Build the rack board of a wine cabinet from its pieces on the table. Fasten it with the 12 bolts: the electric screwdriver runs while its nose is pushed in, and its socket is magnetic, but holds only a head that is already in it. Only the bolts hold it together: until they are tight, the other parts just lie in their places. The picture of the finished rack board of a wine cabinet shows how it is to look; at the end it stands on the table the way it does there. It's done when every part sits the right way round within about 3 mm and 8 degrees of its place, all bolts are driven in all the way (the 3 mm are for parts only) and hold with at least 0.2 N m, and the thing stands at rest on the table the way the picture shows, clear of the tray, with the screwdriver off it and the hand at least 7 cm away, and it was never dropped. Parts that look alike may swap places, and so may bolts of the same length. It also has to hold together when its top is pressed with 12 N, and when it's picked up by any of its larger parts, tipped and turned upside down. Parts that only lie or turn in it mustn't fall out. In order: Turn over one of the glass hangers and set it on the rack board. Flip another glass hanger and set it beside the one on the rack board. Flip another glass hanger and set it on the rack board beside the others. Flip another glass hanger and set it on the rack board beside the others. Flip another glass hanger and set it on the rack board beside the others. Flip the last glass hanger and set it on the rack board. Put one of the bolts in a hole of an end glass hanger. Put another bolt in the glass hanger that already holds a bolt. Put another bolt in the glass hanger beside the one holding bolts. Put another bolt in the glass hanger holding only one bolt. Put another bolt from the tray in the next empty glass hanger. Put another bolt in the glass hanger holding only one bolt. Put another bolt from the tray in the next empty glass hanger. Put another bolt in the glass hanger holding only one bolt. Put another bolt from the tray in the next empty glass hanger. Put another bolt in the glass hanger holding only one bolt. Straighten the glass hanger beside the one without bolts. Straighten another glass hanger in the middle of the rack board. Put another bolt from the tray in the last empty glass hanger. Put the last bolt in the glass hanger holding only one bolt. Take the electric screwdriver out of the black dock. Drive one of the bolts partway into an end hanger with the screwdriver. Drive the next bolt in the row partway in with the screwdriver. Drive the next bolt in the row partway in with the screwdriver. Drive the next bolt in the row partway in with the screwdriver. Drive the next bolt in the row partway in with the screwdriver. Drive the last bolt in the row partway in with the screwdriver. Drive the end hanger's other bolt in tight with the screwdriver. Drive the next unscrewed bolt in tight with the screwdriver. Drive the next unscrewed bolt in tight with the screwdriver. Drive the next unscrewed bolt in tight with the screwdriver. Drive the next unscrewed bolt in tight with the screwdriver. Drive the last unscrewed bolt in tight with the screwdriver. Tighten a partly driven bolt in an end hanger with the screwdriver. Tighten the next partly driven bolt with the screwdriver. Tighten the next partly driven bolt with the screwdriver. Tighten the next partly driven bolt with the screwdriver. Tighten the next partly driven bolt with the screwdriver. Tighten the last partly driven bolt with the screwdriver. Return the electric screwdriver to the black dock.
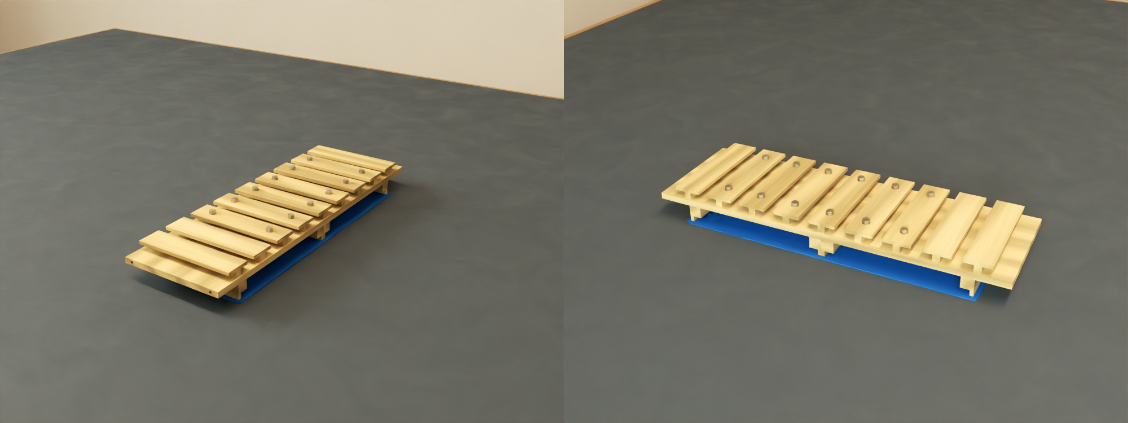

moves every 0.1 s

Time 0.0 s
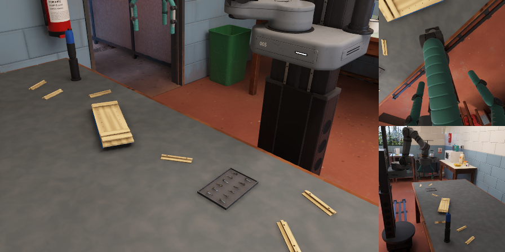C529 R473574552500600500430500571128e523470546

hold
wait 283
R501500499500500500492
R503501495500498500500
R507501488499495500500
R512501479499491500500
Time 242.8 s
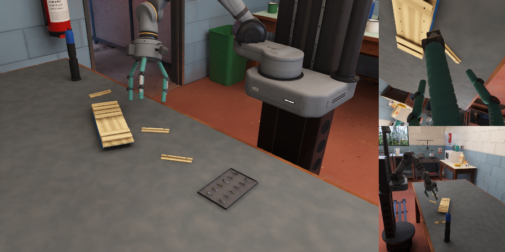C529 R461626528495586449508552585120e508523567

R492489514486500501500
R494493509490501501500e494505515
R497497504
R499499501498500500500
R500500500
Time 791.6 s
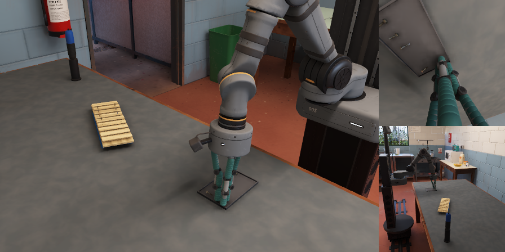C529 R521647425494599487590499456011e550522449

R501502499
R500502500
R500502500
hold
hold
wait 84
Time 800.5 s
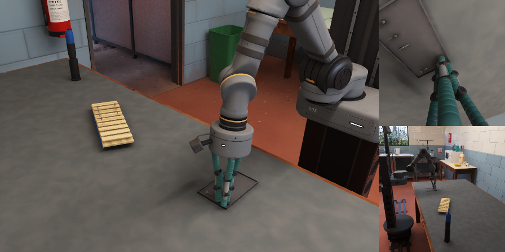C529 R521648425494599487590500456011e549523449

R500501500500500500497
hold
hold
R500501500500500500497
hold
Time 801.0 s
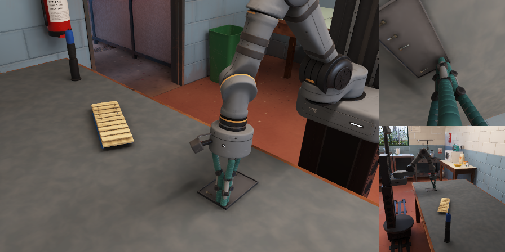C529 R521648425494599487590500456005e549523449

hold
hold
hold
hold
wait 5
R500500500
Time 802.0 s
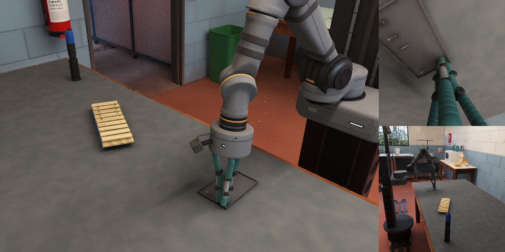C529 R521648425494599487590500456005e549523449

R500499500
R500499501
R501500502
R501500503
R501500504
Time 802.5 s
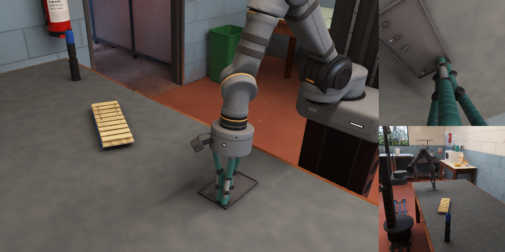C529 R521648426494599487590500456005e550522449

R501500505
R502500504
R502500503
R501500502
hold
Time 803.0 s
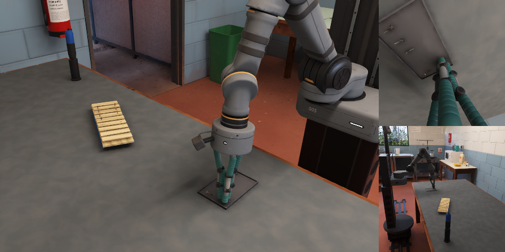C529 R522648428494599487590500456005e550522451

R500500500500500500504
hold
hold
hold
R501500500501500500500
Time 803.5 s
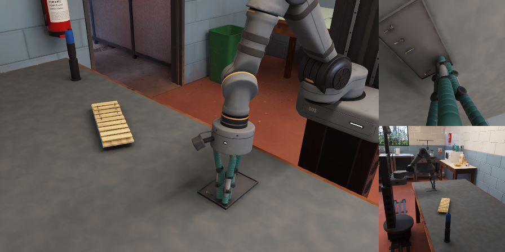C529 R522648428494599487590500456010e550522451

R501501500504501501500
R501501499507501502500
R501501499508500502500
R499501499509500503500
R499501499509501503500
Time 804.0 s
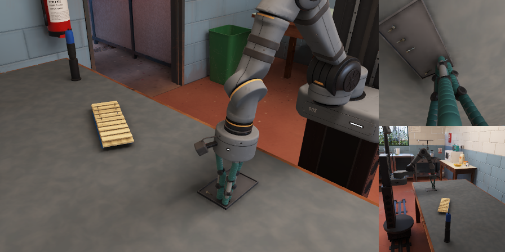C529 R522648428491600500589508456010e554523444

R500500499508501503500
hold
hold
hold
hold
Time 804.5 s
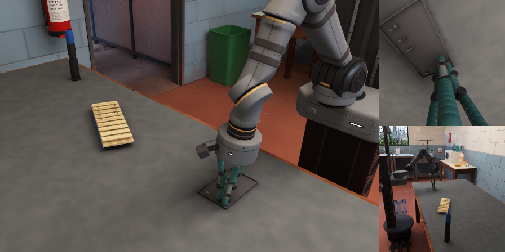C529 R522648428488599505589513456010e556524441

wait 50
R499501500
hold
hold
hold
hold
hold
hold
hold
R500501500500500500490
hold
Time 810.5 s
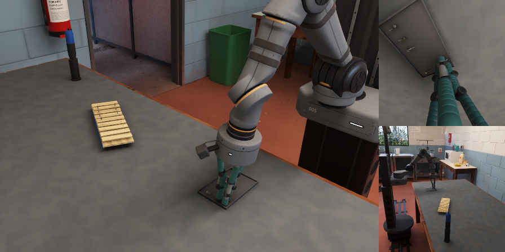C529 R522648428489599505589513456010e556525441

hold
R500500500
hold
hold
hold
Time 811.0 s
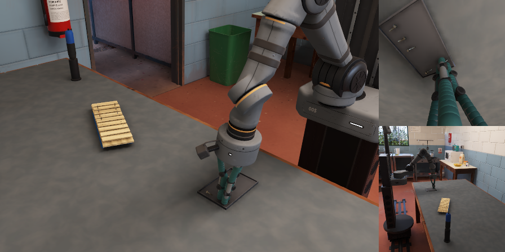C529 R522649428489599505589513456005e556525441

hold
hold
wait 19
R500499500
R500497500
R500493500500499500500
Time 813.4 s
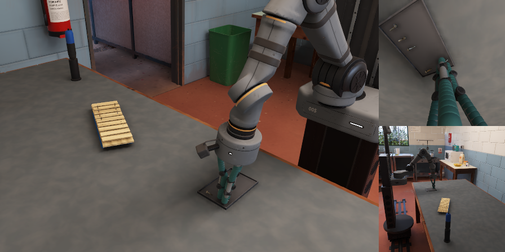C529 R522648428488599505589513456005e556524441

R498490501500498500500
R494488506498494501500
R488487512496488501500
R483490519494482500500
R478494525493478500500
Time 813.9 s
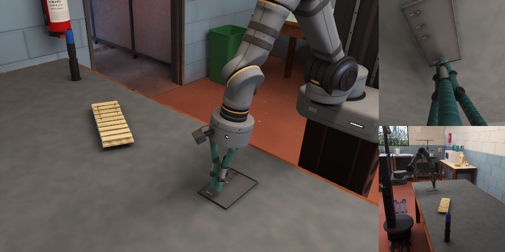C529 R517642434487599497596512475005e556519450

R475496529492476500500
R472494532492475501500
R470492534492475501500e473499556
R469492535493477502500
R468493537494480504500
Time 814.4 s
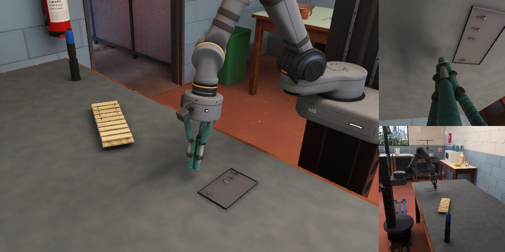C529 R501639451489597479598514517005e542518475

R468494538495484506500
R469496539496487508500
R469496538496491510500
R469496536496495513500
R474496530497498513500
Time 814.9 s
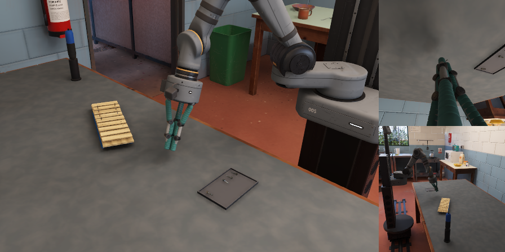C529 R485636471477592470589533531005e536519496

R480497524497501512500
R484497521497502512500e502502527
R485497521497502512500
R486497521497502512500
R485497520497503513500
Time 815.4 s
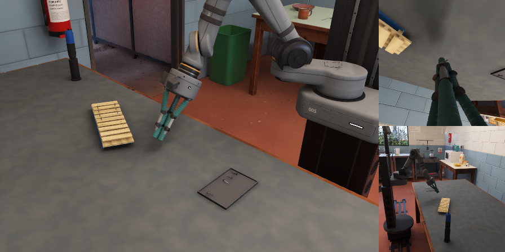C529 R476635482456583466581553525005e536521509

R483497522497503514500
R478497530497504518500
R473498537496505521500
R471499539496505522500
R471498538496504523500
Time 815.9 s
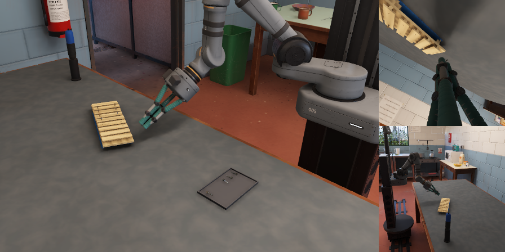C529 R463634500428560466559579515005e528529522

R471497536496503523500
R472497535496502523500
R471497536495502523500
R472497536495501522500
R474500534496500520500
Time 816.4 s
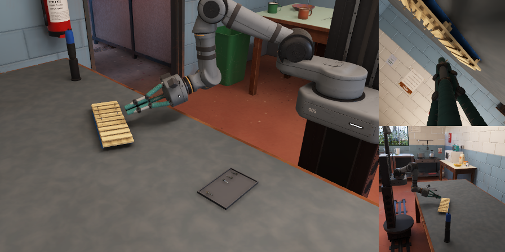C529 R448632520409524467524597506005e518553542

R477504528496500517500
R483509519497500512500
R489513511498500508500
R495513504
R498512499
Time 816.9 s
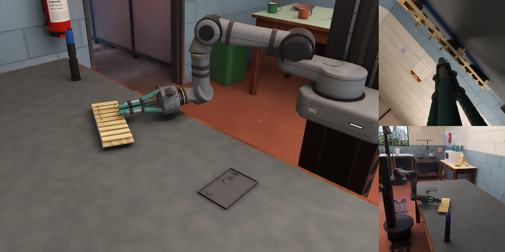C529 R441638528406507467507600502005e517573551

R500507497
R500504497
hold
R500501499
hold
hold
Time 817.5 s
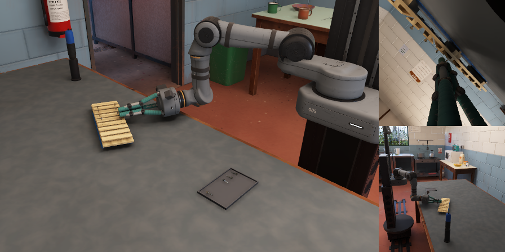C529 R441639527406508466507600502005e516575551

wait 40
R499500500501500501500
hold
R499500500
hold
hold
hold
hold
hold
hold
hold
hold
hold
hold
hold
hold
hold
hold
hold
hold
hold
hold
hold
hold
hold
hold
hold
hold
hold
hold
hold
hold
hold
hold
R500501500
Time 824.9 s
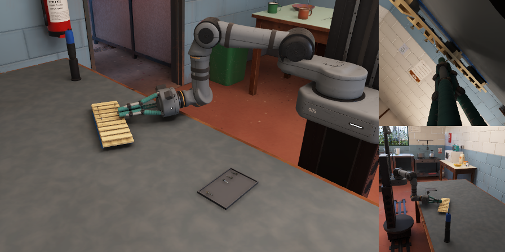C529 R441639528406507466507600503005e516575550

R500503500
R500504500
hold
hold
hold
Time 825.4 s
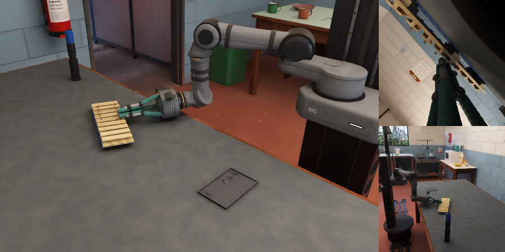C529 R441640528406507466506600503005e516577551

hold
hold
hold
hold
hold
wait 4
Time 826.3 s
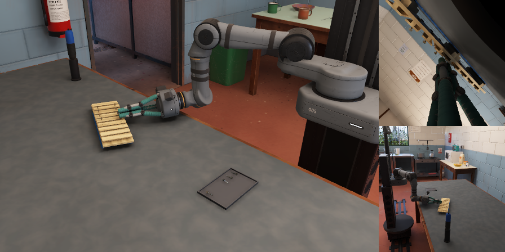C529 R441640528406507466507600503005e516577551

hold
hold
hold
hold
R500500500500500500514
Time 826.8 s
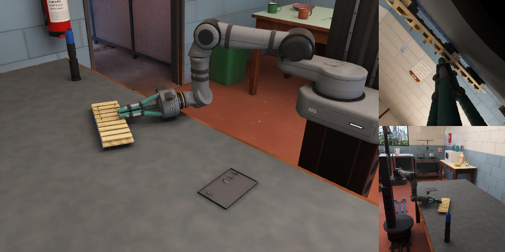C529 R441640528406507466507600503005e516577551

R500500500500500500503
hold
hold
hold
hold
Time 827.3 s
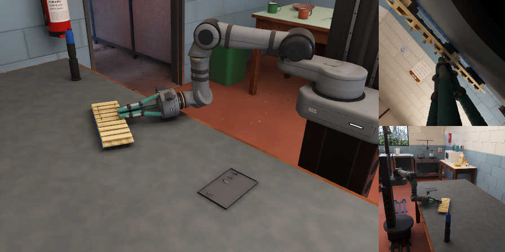C529 R441640528406507467507600503008e516577551

hold
hold
hold
hold
hold
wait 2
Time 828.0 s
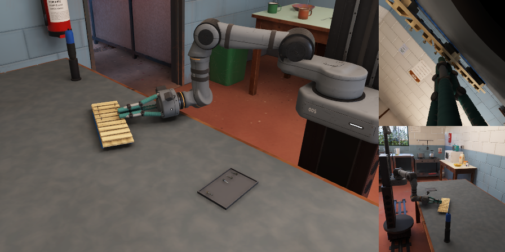C529 R441640528406507467507600503008e516577551

hold
R500499500
hold
hold
hold
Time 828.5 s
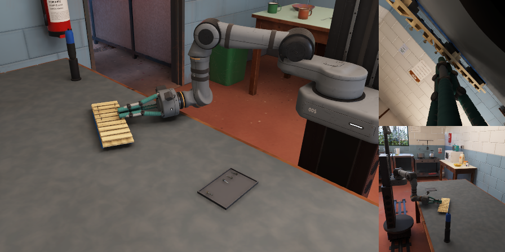C529 R441640528406507467507600503008e516576551

hold
hold
hold
hold
R500500500500500500504
hold
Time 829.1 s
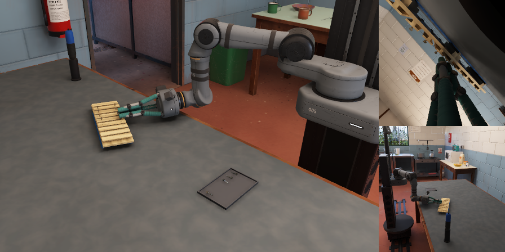C529 R441640528406507467507600503009e516576551

hold
hold
hold
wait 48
R500499500
R500497500
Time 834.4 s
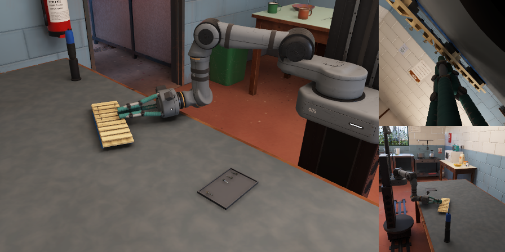C529 R441640528406507467507600503012e516576551

R501495498501500500503
R504493493501499499500
R509491487502498497500
R516492480504497494496
R522493474505495492500
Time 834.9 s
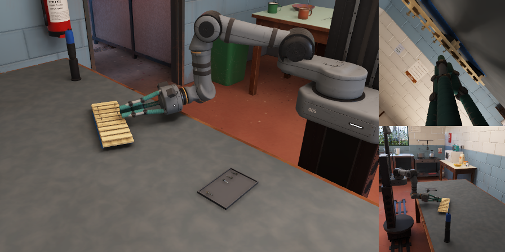C529 R445636522407513465511599507013e516568548

R527495468506493490500
R530497464508490488500
R530497463510486487500
R529497464511483487500
R528499467513481487500
